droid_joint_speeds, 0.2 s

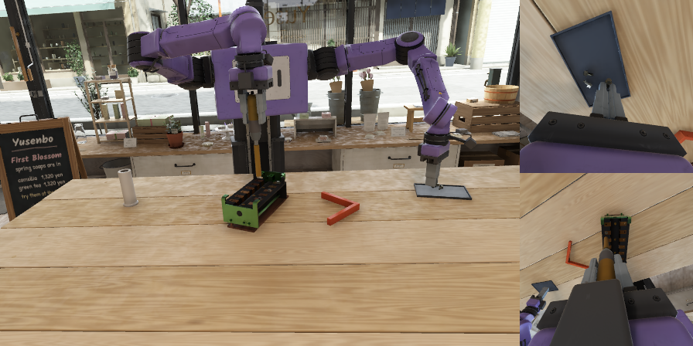R joints 109 26 85 84 -35 -116 122, 534 -83 292, 0 1 -100, -45 -90 -1, 30. L joints 122 69 28 94 -61 -67 -108, 472 457 37, 1 -1 -100, 60 -80 2, 4. Torso joints 721. Base. Camera 1412 -186 475, -93 12 -35, 14 99 -6

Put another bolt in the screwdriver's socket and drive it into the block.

[0.07, 0.06, 0.06, -0.05, 0.14, 0.03, -0.08, 1.00, 0.35, 0.19, 0.11, 0.47, -0.01, -0.12, -0.38, 1.00, 0.000, 0.000, 0.000, 0.00]
